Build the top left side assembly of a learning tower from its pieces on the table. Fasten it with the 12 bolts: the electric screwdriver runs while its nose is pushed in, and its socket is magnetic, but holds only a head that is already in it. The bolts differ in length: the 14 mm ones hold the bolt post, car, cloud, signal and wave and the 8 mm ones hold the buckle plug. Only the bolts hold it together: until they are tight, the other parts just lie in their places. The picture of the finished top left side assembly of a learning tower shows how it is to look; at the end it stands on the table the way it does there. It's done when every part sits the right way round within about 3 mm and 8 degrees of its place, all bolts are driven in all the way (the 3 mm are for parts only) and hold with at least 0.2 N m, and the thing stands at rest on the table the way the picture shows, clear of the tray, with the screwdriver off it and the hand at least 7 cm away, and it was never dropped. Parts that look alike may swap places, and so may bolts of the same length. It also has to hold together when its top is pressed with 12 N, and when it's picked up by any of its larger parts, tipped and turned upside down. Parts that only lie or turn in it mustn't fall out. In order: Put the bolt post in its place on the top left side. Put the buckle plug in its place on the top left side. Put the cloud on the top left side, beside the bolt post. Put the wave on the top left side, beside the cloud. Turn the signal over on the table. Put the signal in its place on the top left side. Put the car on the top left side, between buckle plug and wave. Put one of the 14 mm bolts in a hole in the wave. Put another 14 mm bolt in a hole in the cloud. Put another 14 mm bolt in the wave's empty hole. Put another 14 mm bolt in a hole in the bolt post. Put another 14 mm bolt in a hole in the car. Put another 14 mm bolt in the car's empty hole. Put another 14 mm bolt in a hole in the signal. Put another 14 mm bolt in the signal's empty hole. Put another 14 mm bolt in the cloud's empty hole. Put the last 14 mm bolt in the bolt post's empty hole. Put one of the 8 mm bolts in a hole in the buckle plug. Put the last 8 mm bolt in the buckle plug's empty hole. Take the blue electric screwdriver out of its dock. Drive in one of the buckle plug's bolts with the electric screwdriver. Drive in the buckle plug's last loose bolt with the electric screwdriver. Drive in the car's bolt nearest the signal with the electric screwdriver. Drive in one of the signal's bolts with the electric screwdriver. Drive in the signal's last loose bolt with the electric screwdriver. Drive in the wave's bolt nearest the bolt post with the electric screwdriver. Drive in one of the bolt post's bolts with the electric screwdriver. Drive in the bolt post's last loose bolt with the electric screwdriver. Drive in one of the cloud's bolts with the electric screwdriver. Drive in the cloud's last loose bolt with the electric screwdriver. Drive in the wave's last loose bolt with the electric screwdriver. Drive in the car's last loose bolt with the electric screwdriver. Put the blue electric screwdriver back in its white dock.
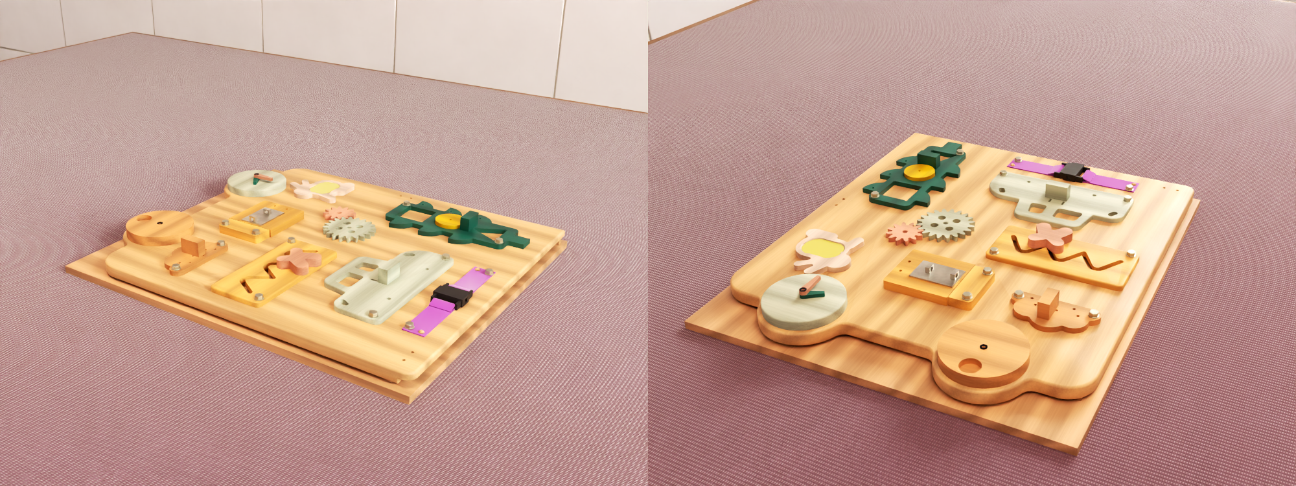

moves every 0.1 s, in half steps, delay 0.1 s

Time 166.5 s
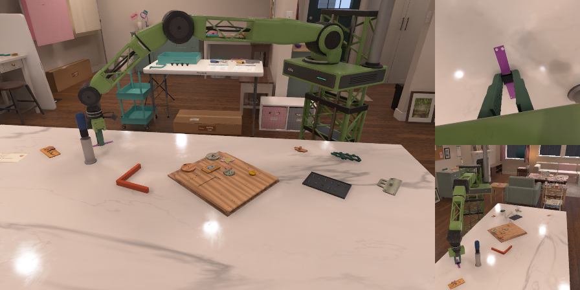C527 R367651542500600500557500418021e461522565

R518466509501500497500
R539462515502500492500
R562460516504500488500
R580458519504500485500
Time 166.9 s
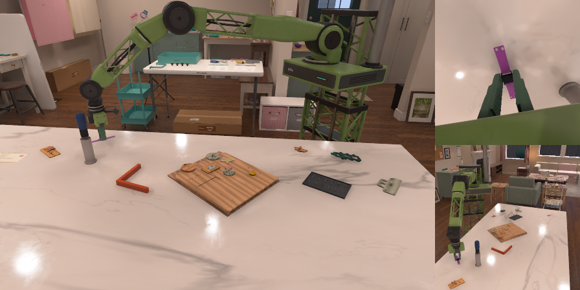C527 R374644545503600501556499417021e463509565

R591458521503500483500
R588460520503500483500
R582464517504500485500
R559474513504500488500
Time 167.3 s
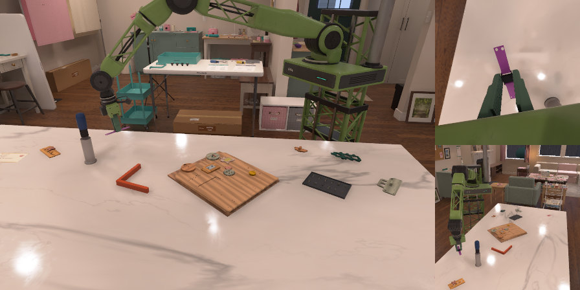C527 R392635549514599503556495417021e467492566

R537482509502500492500
R518492505
hold
hold
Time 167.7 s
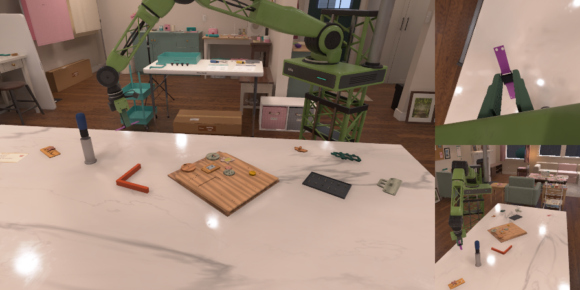C527 R400632550518598504556493417021e468488566

hold
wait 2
B495503503
B487509508
B478516513
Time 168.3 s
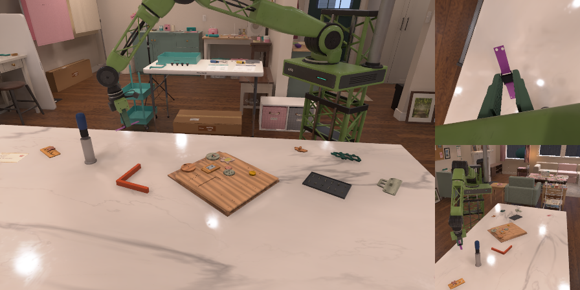C527 R401632549519598504556493418021e471488564

B469522518
B462527523
B456532527
B452536530
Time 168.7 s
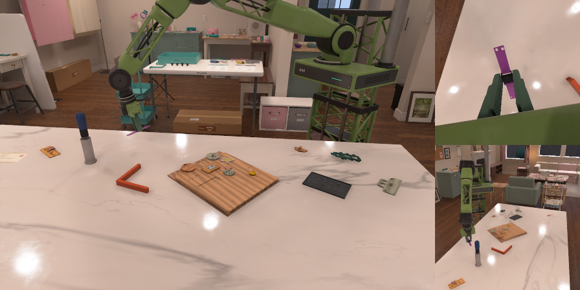C527 R423632532518598506561493421021e494488550

B450540531
B450542532
B450543532
B453543531
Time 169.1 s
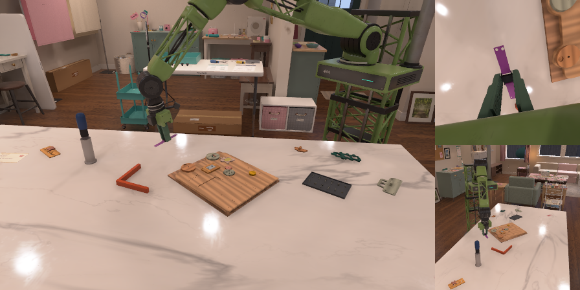C527 R460632506517598508569493428021e529488531

B458541529
B463538527
B469533523
B475527518
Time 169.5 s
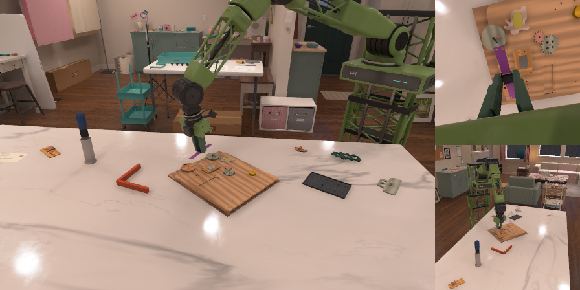C527 R494632484517598509575494434021e559488515

R498500501 B482520513
B490512508
hold
hold
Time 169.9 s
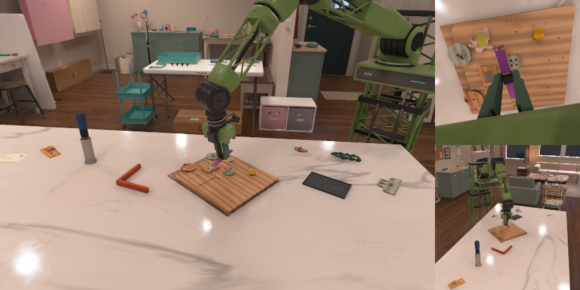C527 R509631475516598510577494436021e570488510

hold
hold
hold
hold
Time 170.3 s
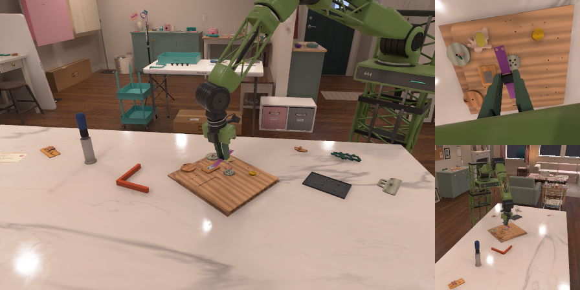C527 R508631475516598509577493436021e569488510

hold
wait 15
R500500500500498500500
R501500497500494500500
R503502493497486499500
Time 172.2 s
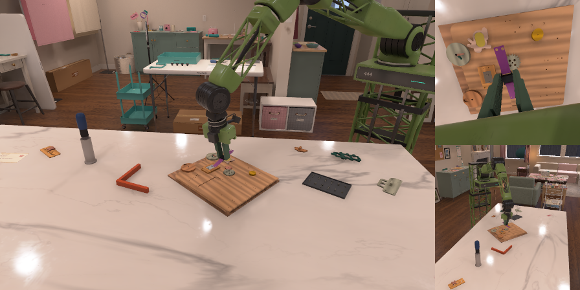C527 R508631475516598510578493437021e569488510

R505502489494474499500
R505502487492462498500
R508502483492450498500
R510504479492440498500
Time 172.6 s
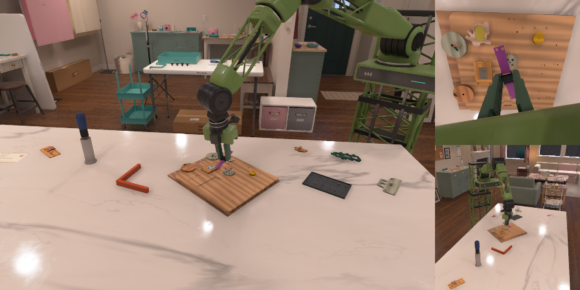C527 R509632473515598509590490457021e570488508

R511504473489438498500
R513504472489438498500
R514504474490436499500
R512504475490436499500
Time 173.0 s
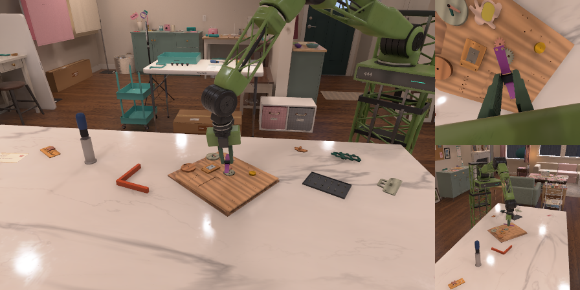C527 R512633467512599508599487504021e573487504

R512504475492436498500
R512504475492436498500
R511506473492436498500
R510506476492436498500
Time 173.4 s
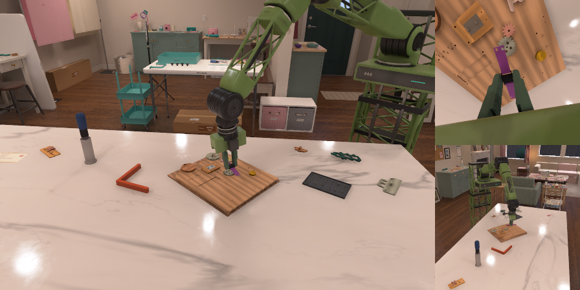C527 R514634462510599507585488551021e575487501

R512506475493436500500
R513504472493438500500
R513504472493436500500
R509506474493436500500
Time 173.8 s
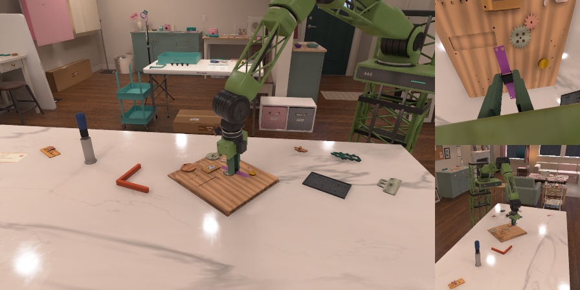C527 R517635456507600505551492585021e577487497

R510506476494436502500
R510506476494436502500
R511508473494436502500
R510508472496436501500
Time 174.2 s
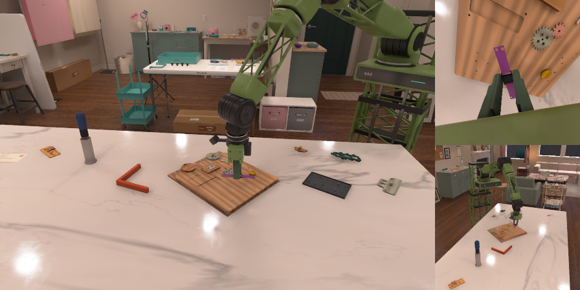C527 R519636451504600503505496600021e580488494

R511508473496436501500
R510508476495436503500
R510510479495440503500
R510516479497446502500
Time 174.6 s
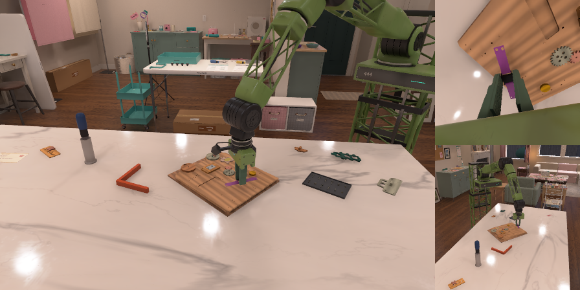C527 R521638445501600501457499590021e582489491

R508526483498456501500
R507532488498468501500
R503526493498480501500
R501516497
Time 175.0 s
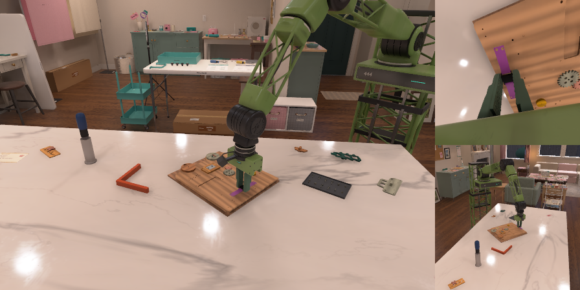C527 R523644442500600500432500574021e582493488

R502508499500498500500
hold
hold
hold
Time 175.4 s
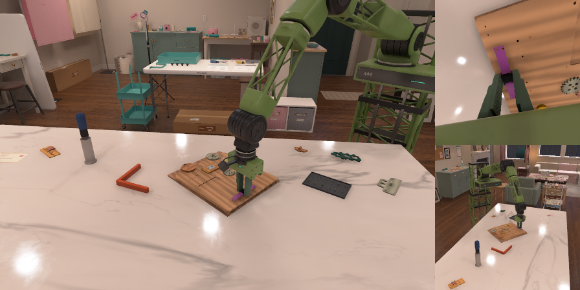C527 R523645442500600500431500572021e582494488

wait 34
R501502502501498502500
R501504502
R500506500
R500508500
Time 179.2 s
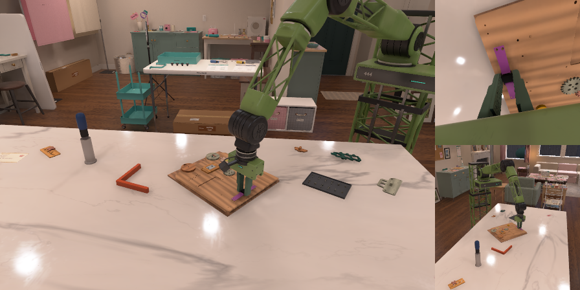C527 R523646442499600501430499572021e582494488

R500508500
R500506500
R500506500
hold
R500506500
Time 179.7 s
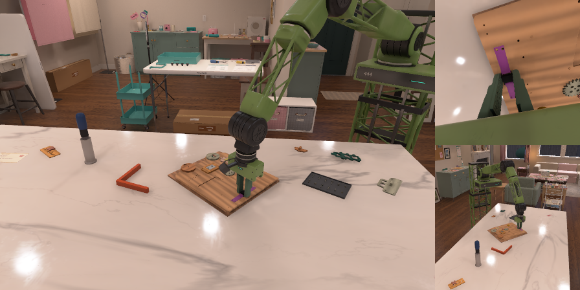C527 R523647442500600501430499572021e582495487

hold
hold
hold
R500504500
hold
R500504500
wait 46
R501502502
R501502502500500500515
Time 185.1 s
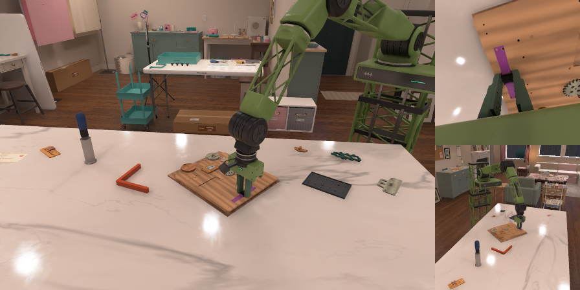C527 R523647442499600501430499572021e582495488

R501502502500500500509
R500502500
hold
R500498500
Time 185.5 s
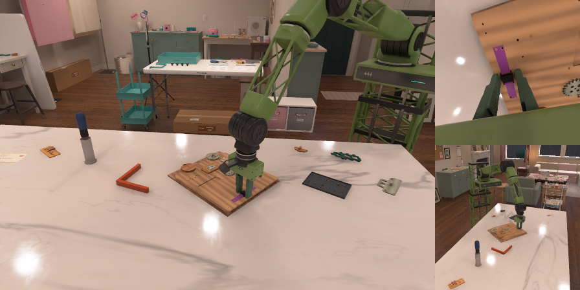C527 R523647442500600501430499572030e582495488

R500492500
R500480500
R502464503
R509456511500500500485
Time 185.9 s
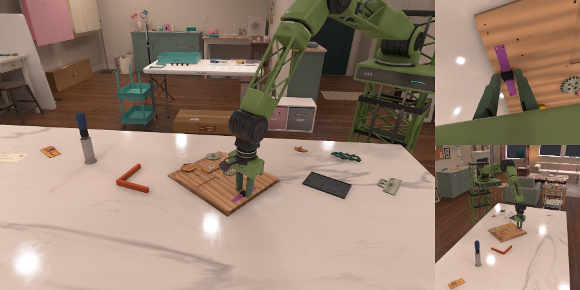C527 R524643442499600501430499572030e582492488

R521458524500498500500
R534472540500496500500
R547486555500496500500
R557496567501496497500
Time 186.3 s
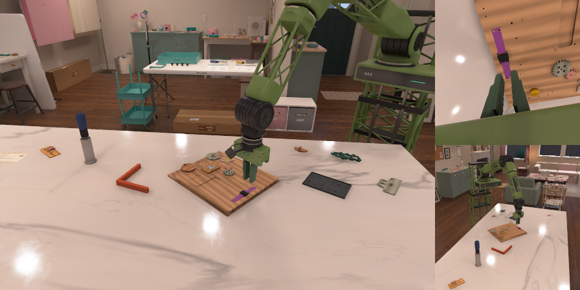C527 R531637450499600500429499570015e585480492

R562500574501494497500
R561502577500494500500
R561502580500494500500
R562502581502494499500
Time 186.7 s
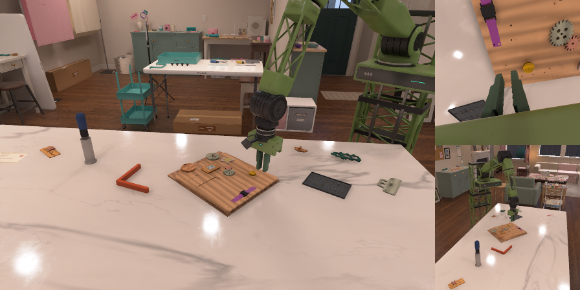C527 R544637467499600500426500567015e585470497

R563504583502496499500
R565506582500496500500
R566504583500496500500
R567504585500494500500
